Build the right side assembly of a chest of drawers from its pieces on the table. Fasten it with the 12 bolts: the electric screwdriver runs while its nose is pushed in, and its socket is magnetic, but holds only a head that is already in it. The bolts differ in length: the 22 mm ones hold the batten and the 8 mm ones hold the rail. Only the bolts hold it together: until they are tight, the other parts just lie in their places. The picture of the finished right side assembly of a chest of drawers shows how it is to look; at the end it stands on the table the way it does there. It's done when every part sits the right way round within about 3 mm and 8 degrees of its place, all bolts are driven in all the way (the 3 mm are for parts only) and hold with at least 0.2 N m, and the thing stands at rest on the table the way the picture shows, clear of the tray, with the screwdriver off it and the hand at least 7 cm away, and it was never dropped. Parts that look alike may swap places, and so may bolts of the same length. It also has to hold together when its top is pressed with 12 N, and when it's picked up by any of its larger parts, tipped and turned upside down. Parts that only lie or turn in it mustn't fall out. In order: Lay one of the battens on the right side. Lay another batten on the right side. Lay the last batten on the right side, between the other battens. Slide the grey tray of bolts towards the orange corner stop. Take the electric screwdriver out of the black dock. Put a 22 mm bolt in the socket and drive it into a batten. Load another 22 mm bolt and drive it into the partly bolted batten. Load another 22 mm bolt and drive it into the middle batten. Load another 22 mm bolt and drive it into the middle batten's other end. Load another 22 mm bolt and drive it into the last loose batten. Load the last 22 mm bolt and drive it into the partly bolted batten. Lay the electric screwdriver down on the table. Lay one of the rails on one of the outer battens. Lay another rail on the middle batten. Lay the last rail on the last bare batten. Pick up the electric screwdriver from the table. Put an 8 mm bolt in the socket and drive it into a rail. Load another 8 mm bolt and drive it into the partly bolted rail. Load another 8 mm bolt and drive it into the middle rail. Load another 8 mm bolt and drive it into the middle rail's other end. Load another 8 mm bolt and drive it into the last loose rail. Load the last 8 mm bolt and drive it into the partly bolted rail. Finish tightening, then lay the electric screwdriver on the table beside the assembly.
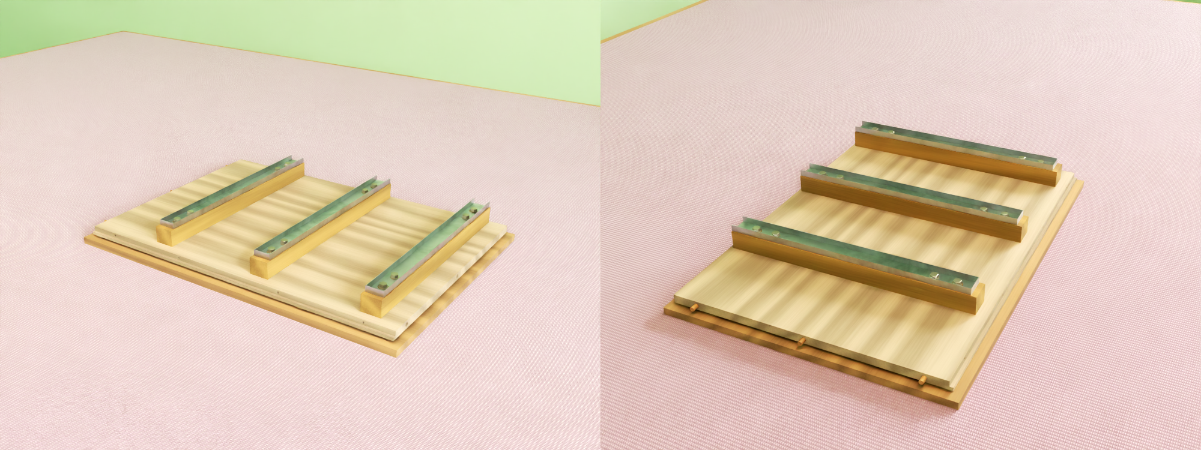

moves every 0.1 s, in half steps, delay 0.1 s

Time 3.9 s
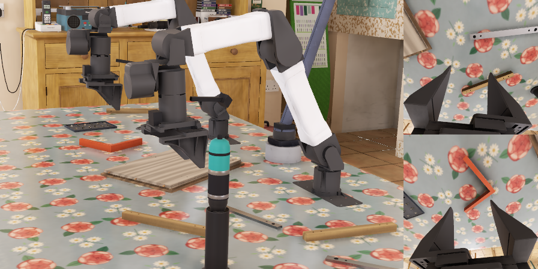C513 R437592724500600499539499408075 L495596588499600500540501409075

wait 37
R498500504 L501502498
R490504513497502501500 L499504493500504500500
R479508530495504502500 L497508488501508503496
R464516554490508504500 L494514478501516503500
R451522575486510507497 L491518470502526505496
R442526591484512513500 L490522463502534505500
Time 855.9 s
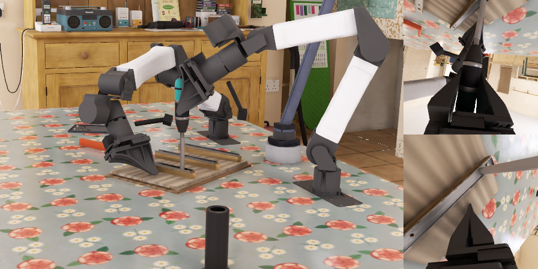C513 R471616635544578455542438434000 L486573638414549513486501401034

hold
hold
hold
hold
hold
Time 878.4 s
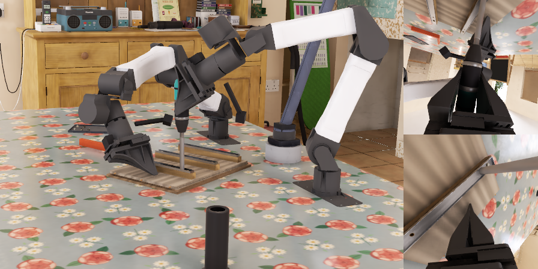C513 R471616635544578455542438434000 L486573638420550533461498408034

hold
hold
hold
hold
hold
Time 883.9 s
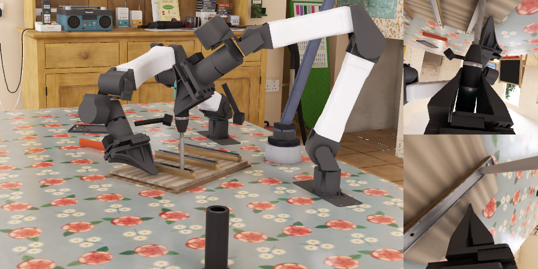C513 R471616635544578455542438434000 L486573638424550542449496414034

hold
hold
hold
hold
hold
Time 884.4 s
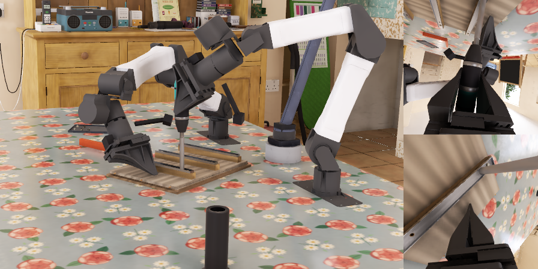C513 R471616635544578455542438434000 L486573638424550542449496414034

hold
hold
hold
hold
hold
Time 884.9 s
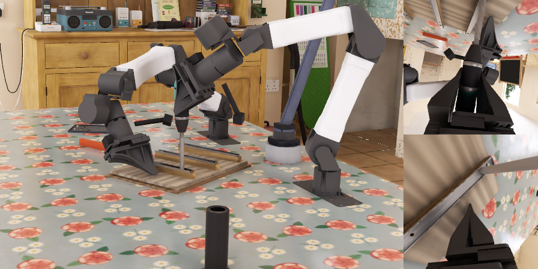C513 R471616635544578455542438434000 L486573638424550542449496414034

hold
hold
hold
hold
hold
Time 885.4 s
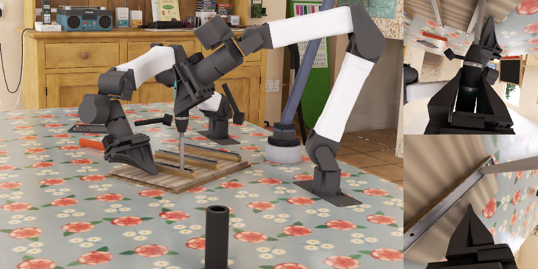C513 R471616635544578455542438434000 L486573638424550542449496414034

hold
hold
hold
hold
hold
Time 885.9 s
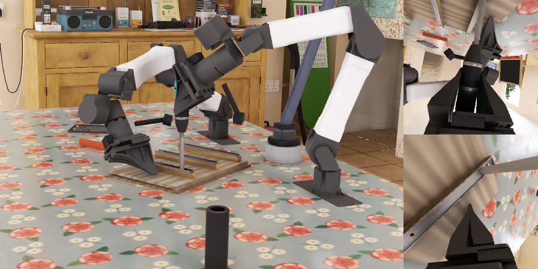C513 R471616635544578455542438434000 L486573638425550542449496414034

hold
hold
hold
hold
hold
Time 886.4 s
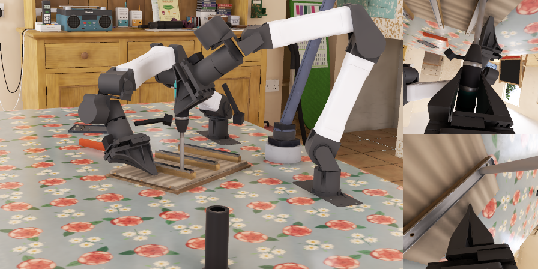C513 R471616635544578455542438434000 L486573638425550542449496414034

hold
hold
hold
hold
hold
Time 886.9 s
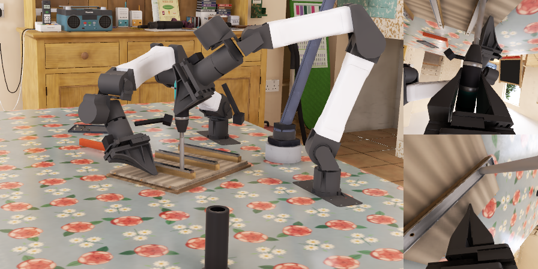C513 R471616635544578455542438434000 L486573638425550543449496414034

hold
hold
hold
hold
hold
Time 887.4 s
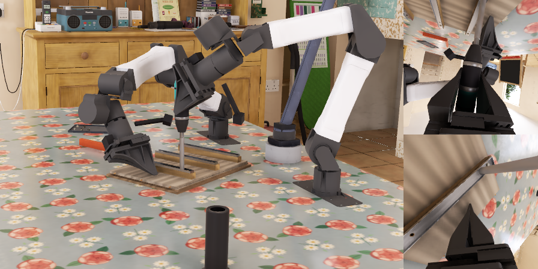C513 R471616635544578455542438434000 L486573638425550543449496414034

hold
hold
hold
hold
hold
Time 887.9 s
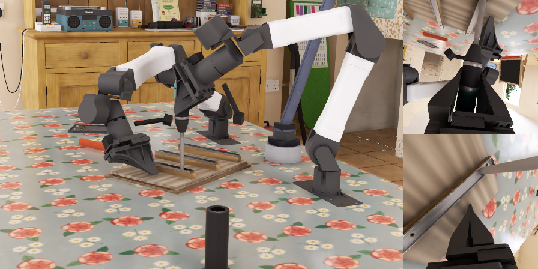C513 R471616635544578455542438434000 L486573638425550543449496414034

hold
hold
hold
hold
hold
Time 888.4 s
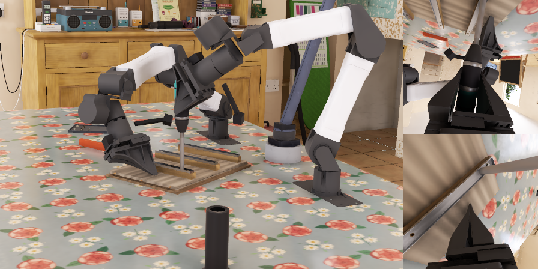C513 R471616635544578455542438434000 L486573638425550543449496414034

hold
hold
hold
hold
hold
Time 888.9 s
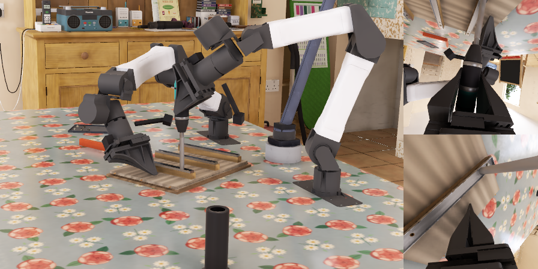C513 R471616635544578455542438434000 L486573638425550543449496414034

hold
hold
hold
hold
hold
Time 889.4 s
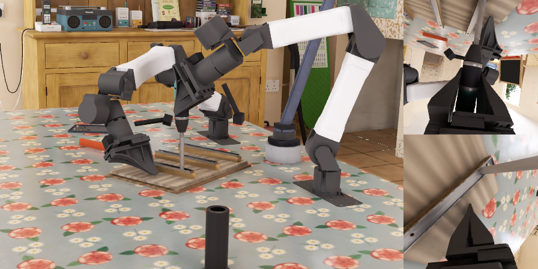C513 R471616635544578455542438434000 L486573638425550543449496414034

hold
hold
hold
hold
hold
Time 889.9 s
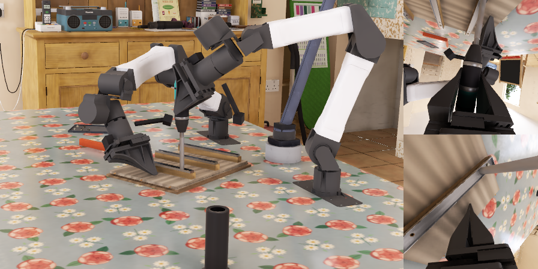C513 R471616635544578455542438434000 L486573638425550543449496414034

hold
hold
hold
hold
hold
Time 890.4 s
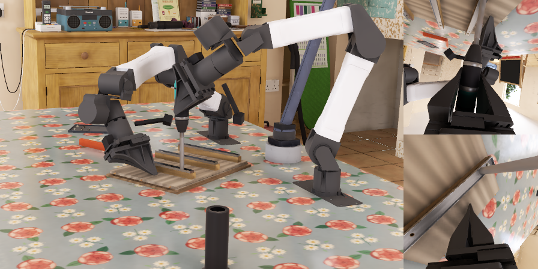C513 R471616635544578455542438434000 L486573638425550543449496414034

hold
R464558533521498528500
R462560534522498529500
R460564537523498532500
R457568540525498532500
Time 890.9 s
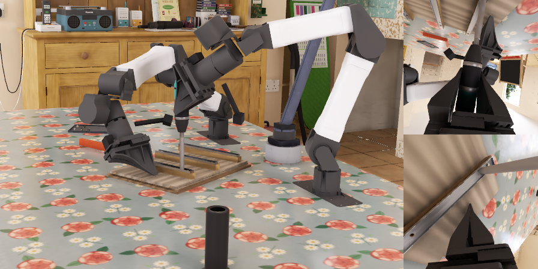C513 R471617635543578455542438434000 L486573638425550543449496414034

R456572542527498533500
R455574544529498534500
R453578545530498537500
R449580548532498537500
R448580550534498538500
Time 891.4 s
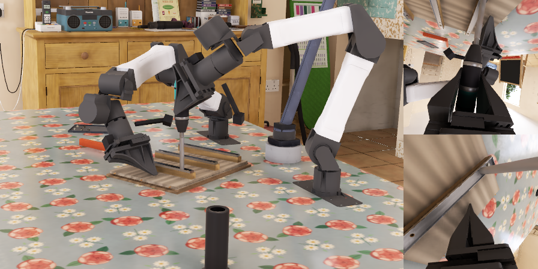C513 R471617635543578455543438434000 L486573638425550543449496414034

R447582549
hold
hold
hold
hold
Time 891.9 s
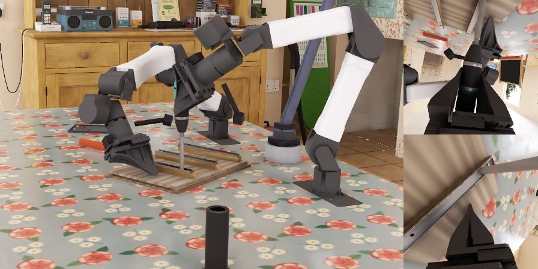C513 R471617635543578455542438434000 L486573638425550543449496414034

hold
hold
hold
hold
L484474502
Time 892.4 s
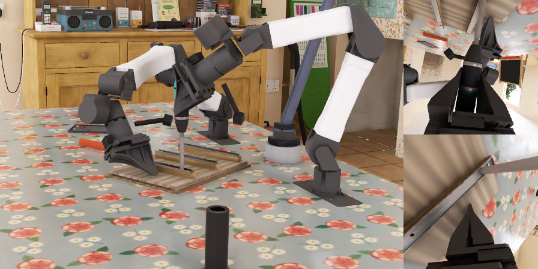C513 R471617635543578455542438434000 L486573638425550543449496414034

L479466504502502516500
L476458505502502520500
L473450506503504523500
L470442509503504528500
L468436508503504529500
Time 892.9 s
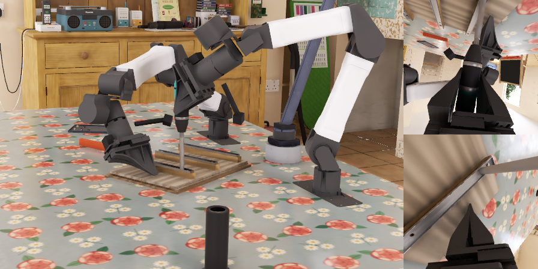C513 R471617635543578455542438434000 L486573638425550543449496414034

L463428510503506534500
L460420511504506536500
L456414512505506539500
L455410514504506541500
L453406513505506544500
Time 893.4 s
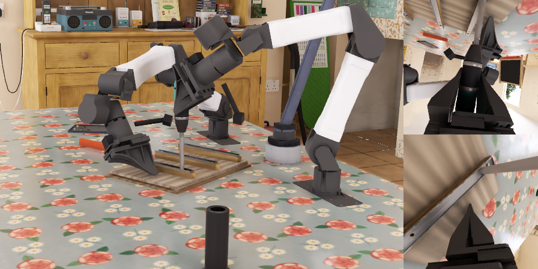C513 R471617635543578455542438434000 L485573639424550543449496414034

L453402513
L451400512506508546500
L451400514
L453400515
hold
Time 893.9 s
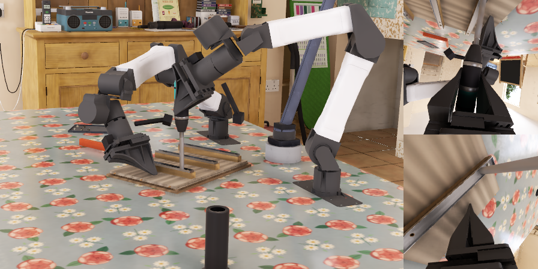C513 R471617635543578455542438434000 L485573638424549543449496414034

hold
hold
hold
hold
hold
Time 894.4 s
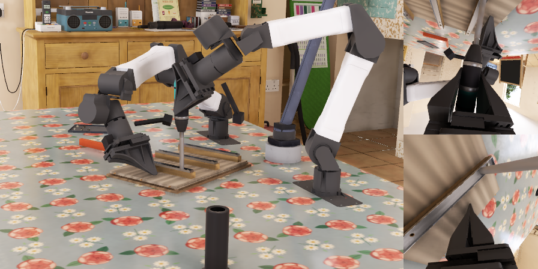C513 R471617635543578455542438434000 L485572638424549543449496414034

L452400516
L450396516506508548500
L449392517
L446390519507508551500
L447386517506508553500
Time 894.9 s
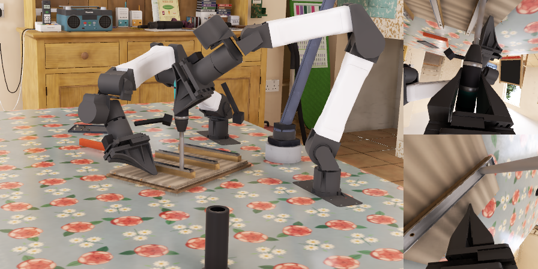C513 R471617635543578455542438434000 L485572639424549543449496414034

hold
L447386517508508553500
hold
L447388517
hold
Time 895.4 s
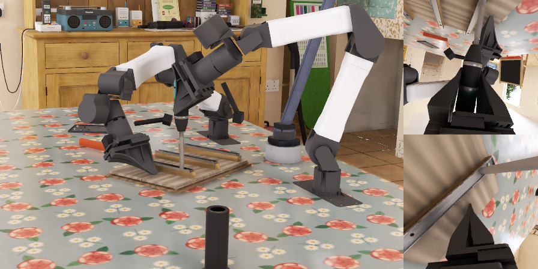C513 R471617635544578455542438434000 L485572639424549543448495414034

hold
hold
hold
hold
L446384519507510555500
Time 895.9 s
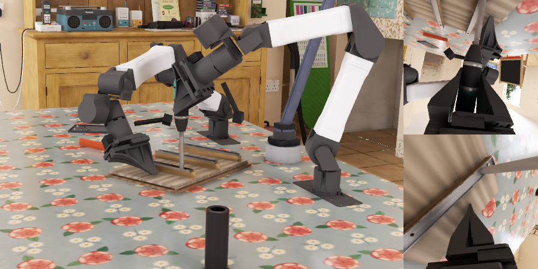C513 R471617635544578455542438434000 L485572639424549543448495414034

L446380520
L445376522508510558500
L445372522507510560500
hold
hold
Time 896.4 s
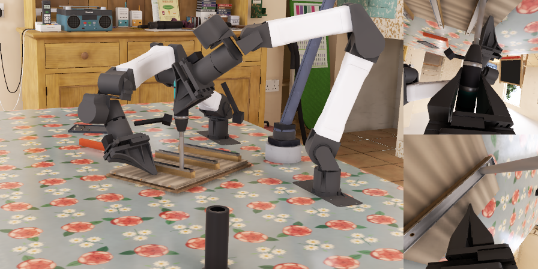C513 R471617635544578455542438434000 L485572639424549543448495415034

L444372520
hold
hold
hold
hold
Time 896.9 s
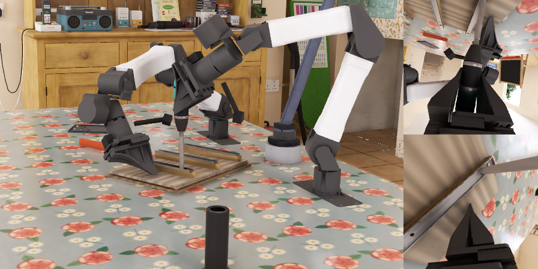C513 R471617635544578455542438434000 L485572639424549543448495415034

hold
hold
hold
hold
hold
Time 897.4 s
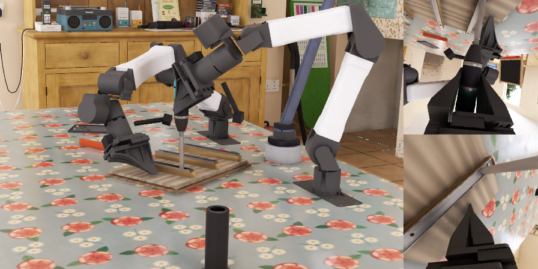C513 R471617635544578455542438434000 L485572639424549543448495415034

hold
hold
hold
hold
hold
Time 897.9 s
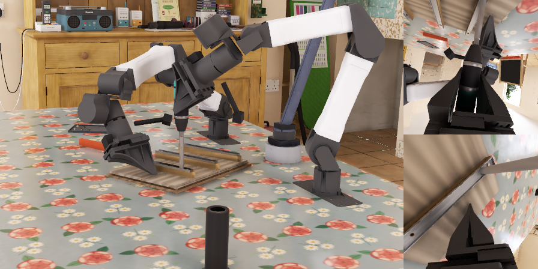C513 R471617635544578455542438434000 L485572639424549543448495415034

hold
hold
hold
hold
hold
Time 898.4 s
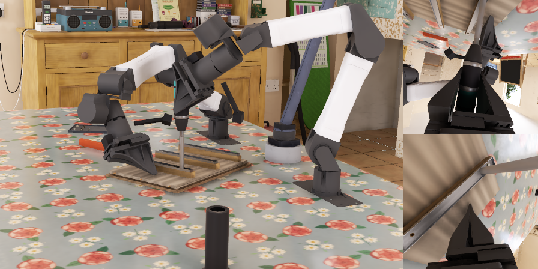C513 R471617635544578455542438434000 L485572639424549543448495415034

hold
hold
hold
hold
hold
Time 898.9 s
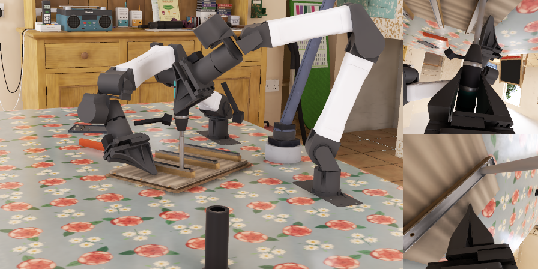C513 R471617635544578454542438434000 L485572639424549543448495415034

hold
hold
hold
hold
hold
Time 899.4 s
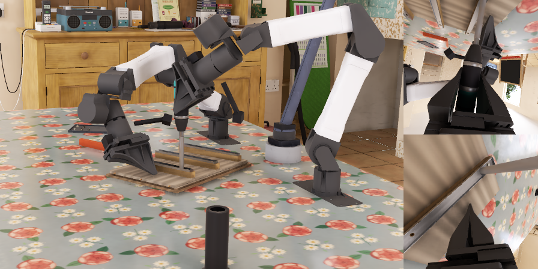C513 R471617635544578454542438434000 L485572639424549543448495415034

hold
hold
hold
hold
hold
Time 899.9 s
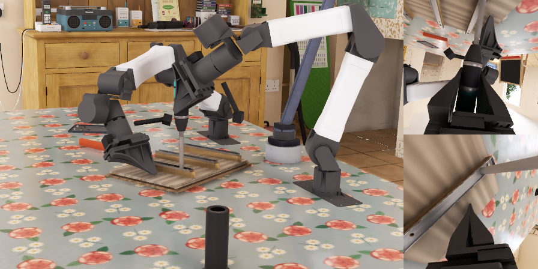C513 R471617635544578454542438434000 L485572639424549543448495415034

hold
hold
hold
hold
hold
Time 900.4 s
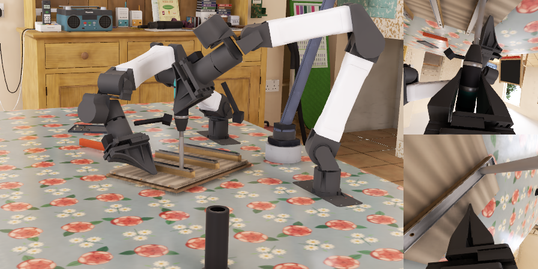C513 R471617635544578454542438434000 L485572639424549543448495415034

hold
hold
hold
hold
hold
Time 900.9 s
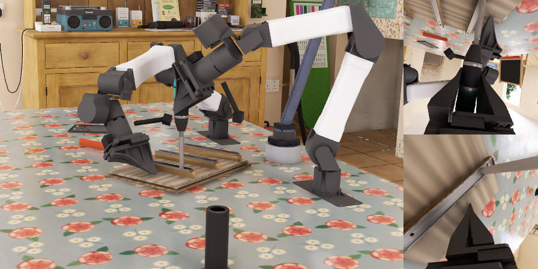C513 R471617635544578454542438434000 L485572639424549543448495415034

hold
hold
L446376520508510558500
L448384519510510554500
L450392520509510551500
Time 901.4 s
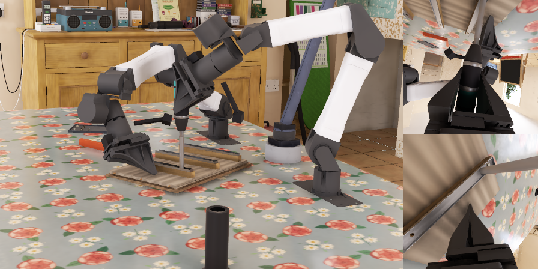C513 R471617635544578454542438434000 L485572639424549543448495415034

L455404518506508546500
L458416517507508540500
L464428513507506535500
L467438510505504530500
L472446510505504528500
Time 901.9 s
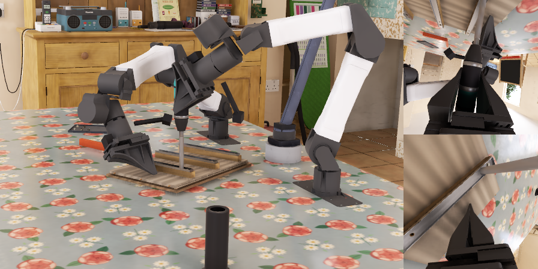C513 R471617635544578454542438434000 L485572639424550543448495414034

L475454509505504524500
L477462508504502521500
L481466509503502519500
L482468507504502517500
L482470506503502514500
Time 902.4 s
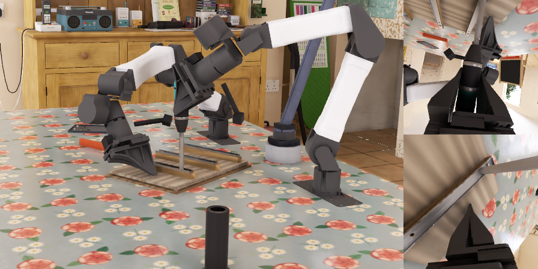C513 R471617635543578455542438434000 L486573639425550543448496414034

hold
L482470506
hold
hold
hold
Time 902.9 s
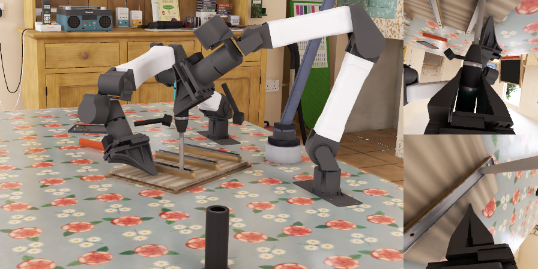C513 R471617635543578455542438434000 L486573639425550543448496414034

hold
hold
hold
hold
hold
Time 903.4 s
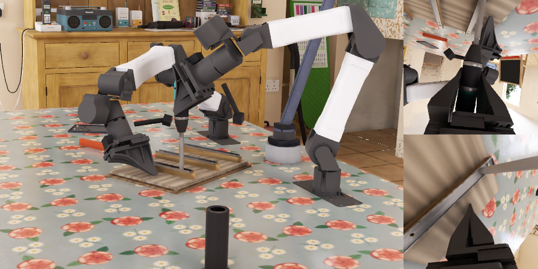C513 R471617635543578455542438434000 L486573639425550543449496414034

hold
hold
hold
hold
hold
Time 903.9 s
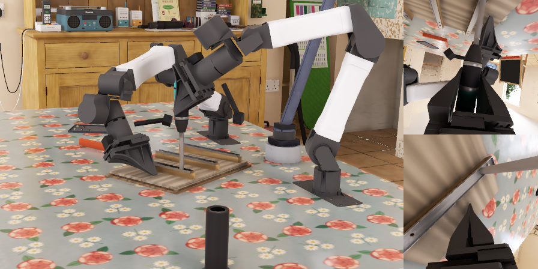C513 R471617635543578455542438434000 L486573639425550543449496414034

hold
hold
hold
hold
hold
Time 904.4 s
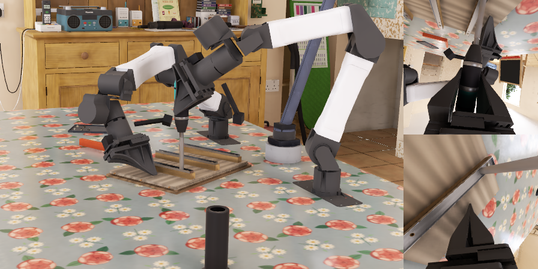C513 R471617635543578455542438434000 L486573639425550543449496414034

hold
hold
hold
hold
hold
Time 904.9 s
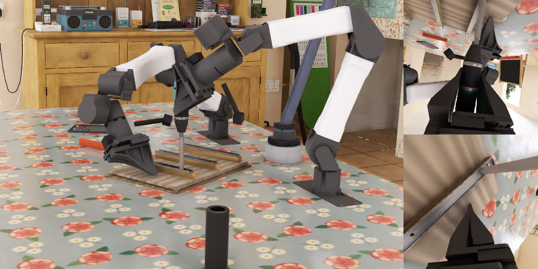C513 R471617635543578455542438434000 L486573639425550543449496414034

hold
hold
hold
hold
hold
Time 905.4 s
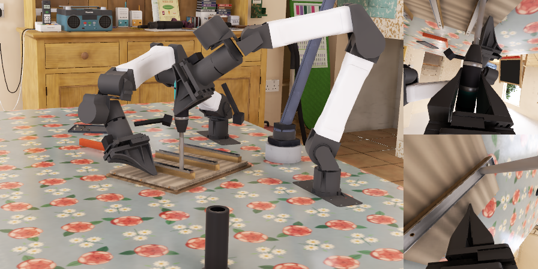C513 R471617635543578455542438434000 L486573639425550543449496414034

hold
hold
hold
hold
hold
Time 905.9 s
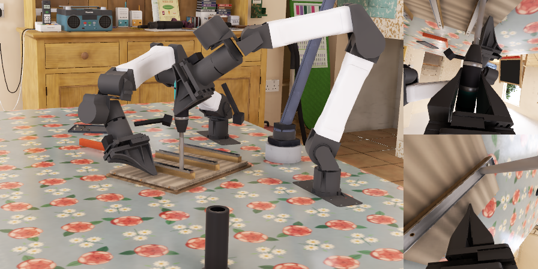C513 R471617635543578455542438434000 L486573639425550543449496414034

hold
hold
hold
hold
hold
